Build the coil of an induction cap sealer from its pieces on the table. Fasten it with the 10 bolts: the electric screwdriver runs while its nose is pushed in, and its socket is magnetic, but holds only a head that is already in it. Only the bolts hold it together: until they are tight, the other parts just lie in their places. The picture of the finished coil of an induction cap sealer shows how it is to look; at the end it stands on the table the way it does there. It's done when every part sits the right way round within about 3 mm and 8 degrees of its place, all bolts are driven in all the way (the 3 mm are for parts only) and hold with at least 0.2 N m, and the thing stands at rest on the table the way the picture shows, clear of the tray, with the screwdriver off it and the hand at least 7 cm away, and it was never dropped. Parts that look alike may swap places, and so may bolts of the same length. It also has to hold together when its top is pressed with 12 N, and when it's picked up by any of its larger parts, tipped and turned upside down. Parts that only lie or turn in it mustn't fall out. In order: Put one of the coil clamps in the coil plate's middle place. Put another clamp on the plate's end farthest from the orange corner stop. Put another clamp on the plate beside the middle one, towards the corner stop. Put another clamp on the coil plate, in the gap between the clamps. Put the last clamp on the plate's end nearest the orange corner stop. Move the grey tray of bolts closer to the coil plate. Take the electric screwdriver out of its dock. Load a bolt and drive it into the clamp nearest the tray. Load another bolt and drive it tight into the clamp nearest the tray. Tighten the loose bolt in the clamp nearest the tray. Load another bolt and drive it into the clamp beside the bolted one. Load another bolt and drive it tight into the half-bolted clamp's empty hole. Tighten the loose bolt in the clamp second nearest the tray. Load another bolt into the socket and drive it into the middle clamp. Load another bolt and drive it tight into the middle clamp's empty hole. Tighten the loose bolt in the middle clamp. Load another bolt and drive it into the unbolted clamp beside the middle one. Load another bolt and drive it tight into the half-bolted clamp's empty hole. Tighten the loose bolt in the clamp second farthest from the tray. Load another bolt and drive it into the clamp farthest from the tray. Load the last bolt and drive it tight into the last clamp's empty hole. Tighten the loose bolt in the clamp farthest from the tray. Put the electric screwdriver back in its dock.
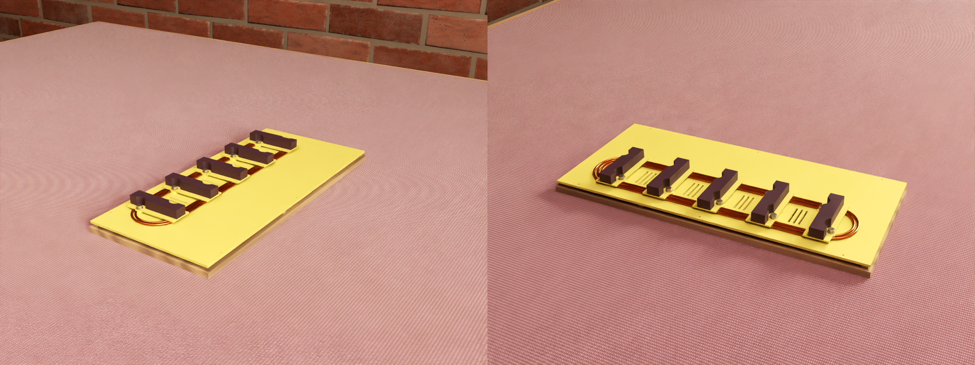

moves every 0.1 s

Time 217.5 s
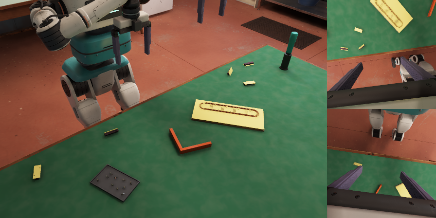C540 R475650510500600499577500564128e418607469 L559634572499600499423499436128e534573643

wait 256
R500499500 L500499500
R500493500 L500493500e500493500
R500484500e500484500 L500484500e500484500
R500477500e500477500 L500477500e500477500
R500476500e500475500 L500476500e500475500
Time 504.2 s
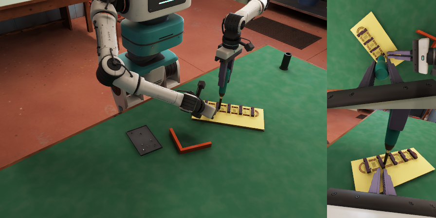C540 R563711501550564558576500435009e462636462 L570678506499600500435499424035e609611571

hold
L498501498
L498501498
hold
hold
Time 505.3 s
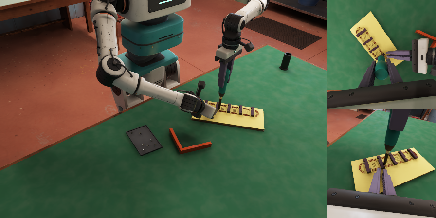C540 R563711501550564558576500435009e462636462 L570678506499600499435499424035e609611571

hold
hold
L500501500
hold
hold
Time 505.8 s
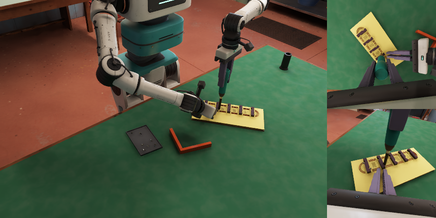C540 R563711501550564558576500435009e462636462 L570678506500600499435499424035e609611571

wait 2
L499501500
L498501501
L498501502
L498501502
hold
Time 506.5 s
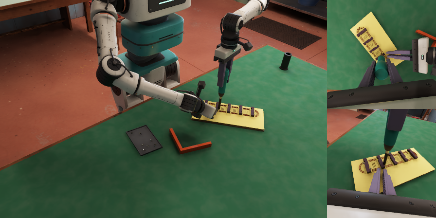C540 R563711501550564558576500435009e462636462 L569678506501600499435499424035e609611571

L500501500
L501501499
L502501499
hold
hold
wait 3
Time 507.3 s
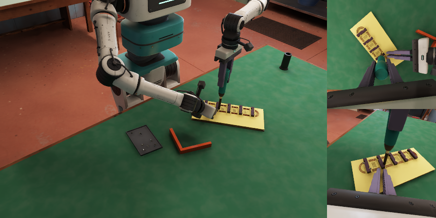C540 R563711501550564558576500435009e462636462 L570678506499600499435499424035e609611571

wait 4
L501503500
hold
L501504500
L500504500
L500504500
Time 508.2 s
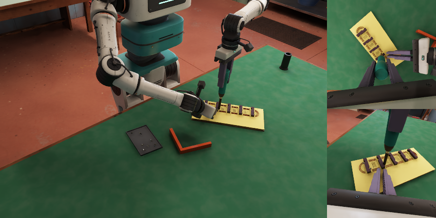C540 R563711501550564558576499435009e462636462 L570679506500600499435499424035e609611571

hold
L501504500
hold
hold
hold
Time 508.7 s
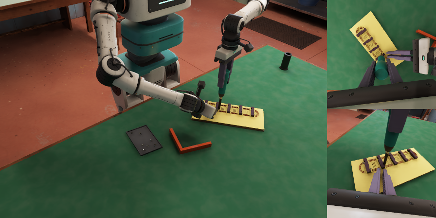C540 R563711501550564558576499435009e462636462 L570679506499600499435499424035e609612571

hold
hold
L500502500
L500501500
L500500500
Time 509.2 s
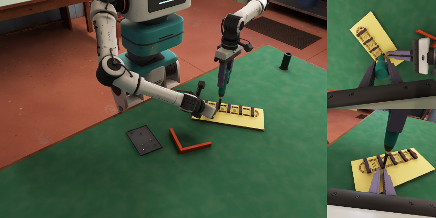C540 R563711501550564558576500435009e462636462 L570679506500600499435499424035e609612571

hold
L501501500
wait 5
L500501500
L500500500
L501498500
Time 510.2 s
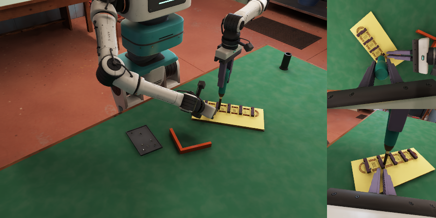C540 R563711501550564558576500435009e462636462 L570679506500600499435499424035e609611571

L501496499
L501494499
L500492499
L500492499
L500491500
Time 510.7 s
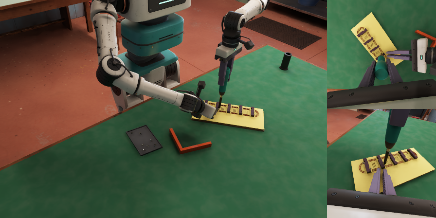C540 R563711501550564558576500435009e462636462 L570676506500600499435499424035e609610571

L500492500
L501493500
hold
hold
hold
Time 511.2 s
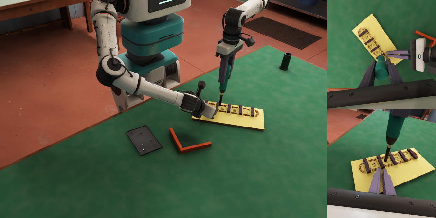C540 R563711501550564558576500435009e462636462 L570673506500600499435499424035e609609571

hold
hold
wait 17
L500498500
R498503500 L500494500
R497500499499500502500 L500490500
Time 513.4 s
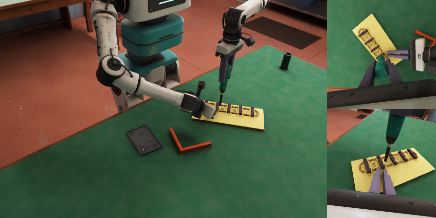C540 R563711501550564558576500435009e462636462 L570672506500600499435499424035e609608571

R496496497497500503500 L500487500
R494491494495499505500 L500487500
R489485489490499509500 L500489500
R482483484485497512500e509452486 L500492500
R474486480482491513500 L500495500e500494500
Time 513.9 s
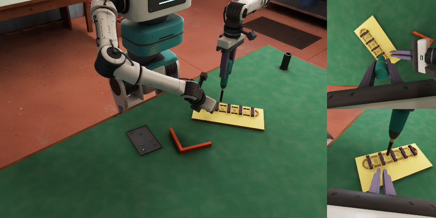C540 R558705497539578548578500437009e463621456 L570667506500600499435499424035e609606571

R466490479482485513500
R459494480484477511500
R453499481486471508500
R450501482488467505500
R448502483489464503500
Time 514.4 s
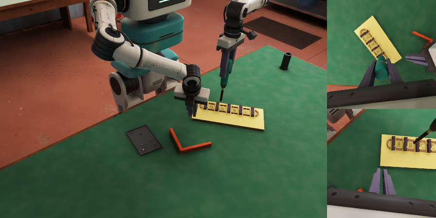C540 R535703486508594532597499477009e462607454 L570667506500600499435499424035e609605571

R449502483489463502500
R452502482489464500500 L498500498499500502500
R453502483490464499500e475487498 L491501494498500506500
R454502483490465498500 L483501488496500511500e500510501
R455504482490466496500e464492501 L473502480494500517500
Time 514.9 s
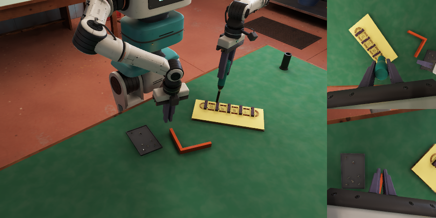C540 R509704476495599512590499543009e448601453 L566667503491599496436491424035e610606571

R456507483492468496500e455500504 L464504475492500523500
R460508484494473496500 L458501470490500527500e497528503
R464511487496480497500e454513510 L456502470490500529500
R474511489497488498500 L460500471490499526500e492530501
R482511493499494499500e479511507 L467502477492499522500
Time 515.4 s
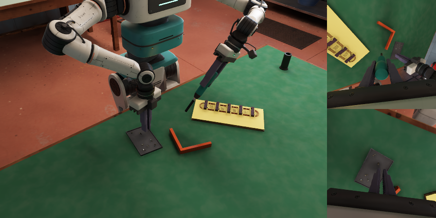C540 R489708468500600501564500577009e425604456 L547669489449584482448454428035e607624571

R492505495 L477499483494500516500e492518500
R496504499e497505501 L485501491497500510500
L494498495498500504500e496503500
Re500503500 L499501499
Le499497501
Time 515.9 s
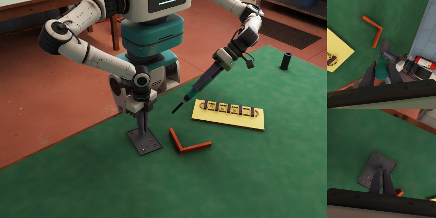C540 R486710466501600500561500579009e423604457 L538668482433570475460438432035e604630571

Re499504501
hold
hold
hold
hold
hold
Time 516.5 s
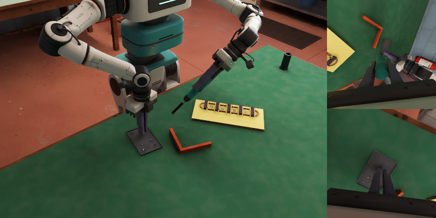C540 R486711466500600500561500579009e423605457 L538669482434571476459439432035e604630571

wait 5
L500499500500500501500
hold
hold
hold
hold
R500501500
R500503501
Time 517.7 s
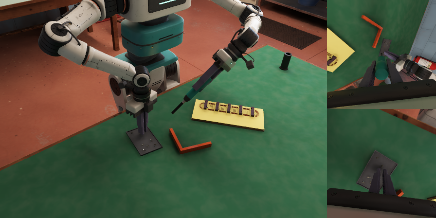C540 R486711466500600500561500579009e423605457 L538669482433570476460438432035e604630571

R499505501
R499506501
R499507501
R499507501
R499507500
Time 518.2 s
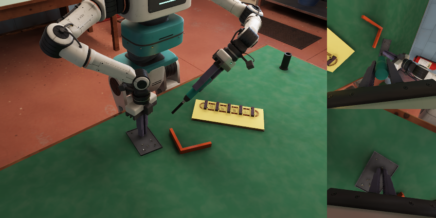C540 R486714467500600500561500579009e423607457 L538669482433570476460438432035e604630571

R500506500
hold
R500502500
R500501500499500500497
hold
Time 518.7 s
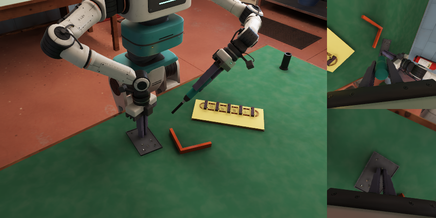C540 R486716467500600499561500579009e424607457 L538669482433570476460438432035e604630571

hold
R500501499501500500497
hold
hold
R500501499499500500505
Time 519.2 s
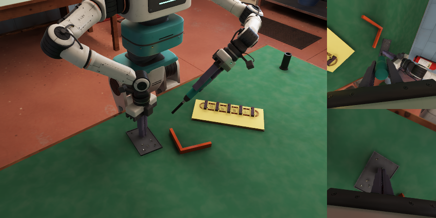C540 R486716467501600500561499579002e424607457 L538669482433570476460438432035e604630571

hold
hold
hold
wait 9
R500499500
R500497500
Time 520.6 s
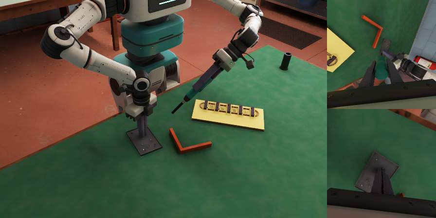C540 R486715467500600499561500579002e424607457 L538669482433570476460438432035e604630571

R500492500501503501500
R501488501502509502500
R501487501504518504500 L498499500
R502488502506527505500 L496499499
R503489503508535505500 L491500497
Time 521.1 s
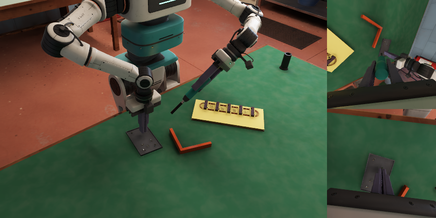C540 R487709468495600507583500555002e425606456 L537669482433570476460438432035e604630570

R504491505510542505500 L485500496
R506493505511546503500e496499501 L481499494
R507493504512546501500 L481499493e493498490
R508492503512546499500 L484499494
R509492502512547497500 L488498495
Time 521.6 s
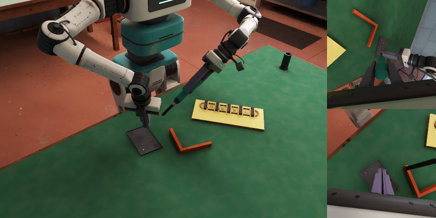C540 R491705470508595529596500472002e421605458 L528669479433570476460439432035e600629565

R510493502511547495500 L493500498
R511492500510546493500 L498499499
R510492499508543492500
R509493499506538492500
R507494499504529493500
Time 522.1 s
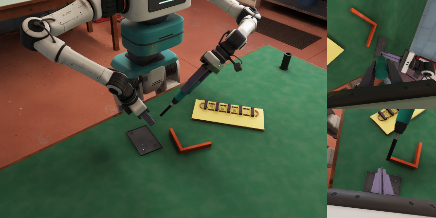C540 R496701469543588523547500412002e404606467 L527669478433570476460438432035e600630564

R504496499503519495500
R503497499501510497500
R501499500500504499500
hold
hold
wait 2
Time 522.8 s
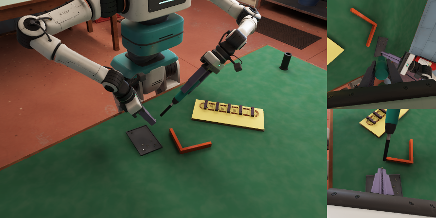C540 R497700469549586518534500406002e399606470 L527669478433570476460438432035e600630564

hold
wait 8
L498500500
L497502500
L494505500
L492507499
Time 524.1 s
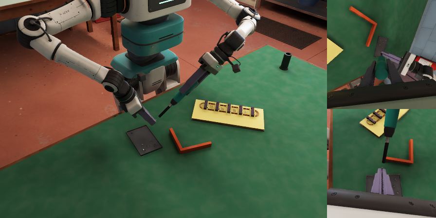C540 R497700469549586518534500406002e400606470 L525671478433570476460438432035e599630564

L493506499
L495505499
R500499500 L497503499
L498502499
L498501499
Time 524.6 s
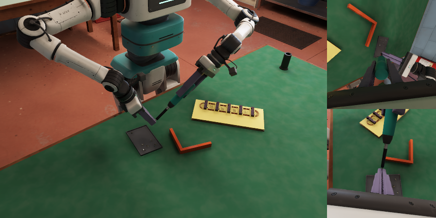C540 R497700469549586518534500406002e399606470 L523673477433570476460438432035e597632563

hold
L499500500
L499500500
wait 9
L498499500
hold
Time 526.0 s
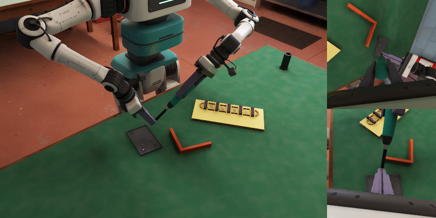C540 R497700469548586518534500406002e399606470 L522673477433570476460438432035e597632563

L497499499
hold
L500500499
L501501499499500501500
L501501501
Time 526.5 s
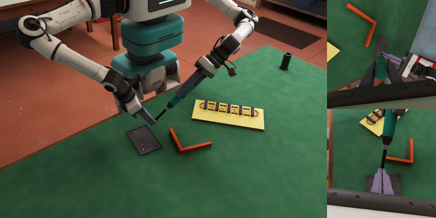C540 R497700469548586517534500406002e399606470 L522673477433570476460438432035e597632562

L500501502
L498500502
L497500501
L497501499
L497502498
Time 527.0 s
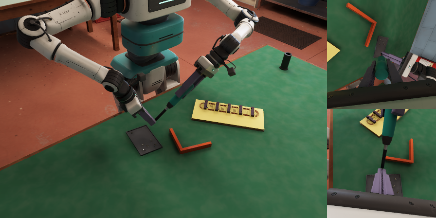C540 R497700469548586517534500406002e399606470 L522674477433570475460438433035e597632563

L496503498
L496503499
L496503499
L496502499
hold
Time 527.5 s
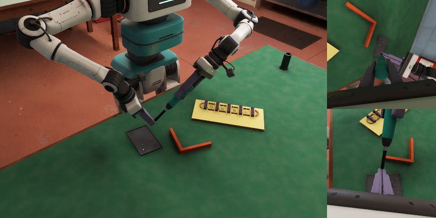C540 R496700469548586517534500406001e400606470 L521674477433571476460438432035e596632562

L497501499
R502498501501500498500
R503498502502500496500
R504498502503500491500
R505498502504500487500 L497500499
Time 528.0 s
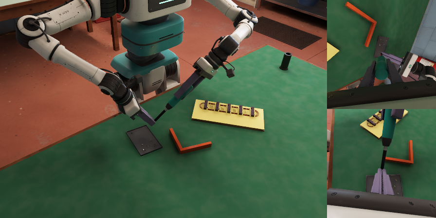C540 R497700469554582520534500406002e398606471 L521675477433571476459439432035e596632562

R504498502505500486500 L496500499
R504498501504500489500 L495500498
R504497501502500493500
R503497501501499496505 L497500499
R503497502500499498500 L498500501
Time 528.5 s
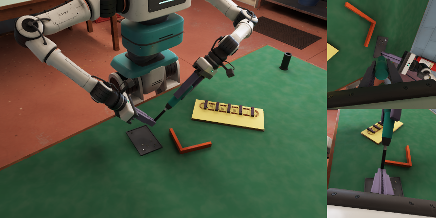C540 R497700469564573523534500406003e396607473 L520674477433571476460438432035e596632561

L500499501
L501498501
L501498501
R502498501501500499505
R501499501 L500499500
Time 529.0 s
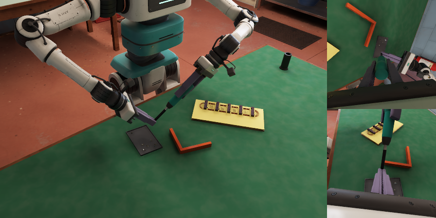C540 R497700469565573523534500406002e396607473 L521673477433570475460438433035e597632562

hold
hold
hold
hold
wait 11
R501500500500500500515
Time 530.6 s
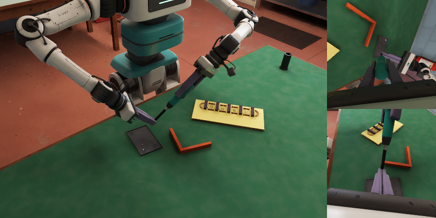C540 R498700469565572524534500406001e396607473 L521673477433570476460438432035e597632562

R501500501500500500508
hold
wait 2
R500500500
hold
L501498501
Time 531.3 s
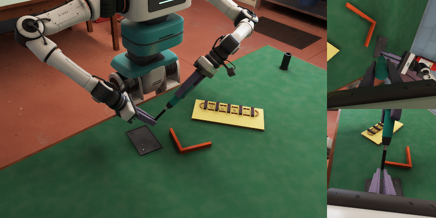C540 R498700469565572524534500406009e397607473 L521674477433570475460438433035e597632562

L504495502500500500500
L511492506501500498500
R500500500 L518490510502500495500
L524491517503500491500
R501500500 L530494523504500487500
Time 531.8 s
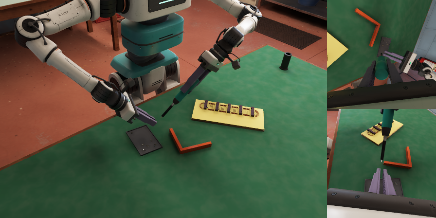C540 R498700469565572524534500406009e397607473 L529670482439576477455444431035e601627565

R504500502500499500500 L535495529506500484500
R509500505500498500500 L538496533507500481500
R517501508500496499500 L539497535507500480500
R525501511500494499500 L540497535508501480500
R532502515501492499500 L541496535508501481500
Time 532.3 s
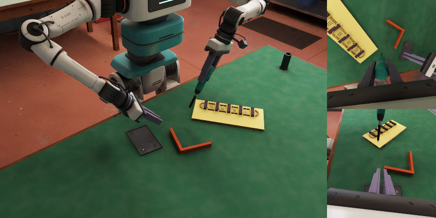C540 R505700473564572528540500408009e402609468 L549668500470595488440471425035e609613571

R537501518501491498500e534506478 L540497533507500481500
R539501520501491498500 L535500529506500483500
R540501519500491498500 L528504523505500487500
R540502520500491499500 L519508516504500491500
R540502520501491499500 L511510509503500495500
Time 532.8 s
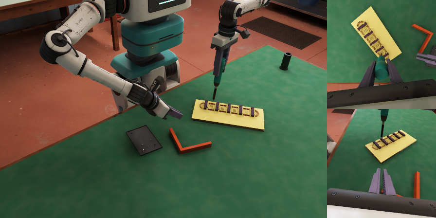C540 R526701483560569540555500417009e423614458 L566670514497600498435497424035e612607575

R539501518501491498500 L505509504
R538501517501491498500 L501507500500500499500
R539501517501492498500 L500504500
R539501518501492498500
R538502518501491498500
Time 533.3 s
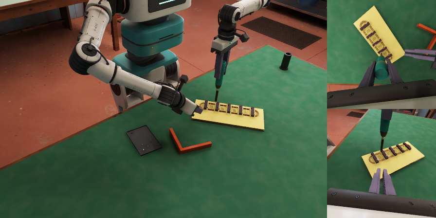C540 R548702493554566551569500427009e446621455 L567673515500600499435499424035e612608576

R534503516501492499500
R528507514501494499500e534509506
R521510512500496499500
R514512508500497499500
R508513505
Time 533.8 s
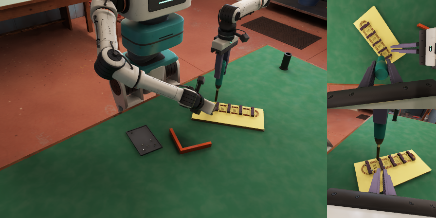C540 R562706501549565559577500436009e463627458 L567673515499600499435499424035e612608576

R503512503
R501510501
R500507500
R500505500
R500504501
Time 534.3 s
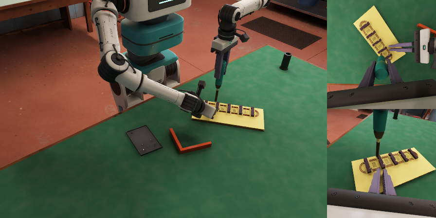C540 R563711501549564559577500436009e464631460 L567673515499600499435499424035e612608576

hold
L500499500
hold
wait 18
L500501500
L501503500
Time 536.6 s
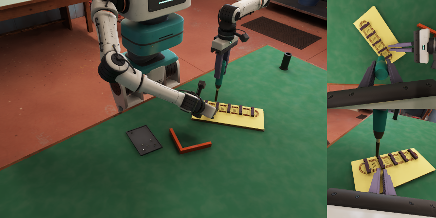C540 R563711502550564559577500436009e464631460 L567674515499600499435499424035e612608576

L501504500
L501505500
L501505500
L501505500
L500504500
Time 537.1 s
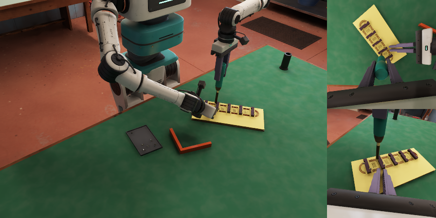C540 R563711502550564559577500436009e464631460 L567677515499600499435499424035e612610576

L500502500
L500501499
hold
L500500500
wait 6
L500500500
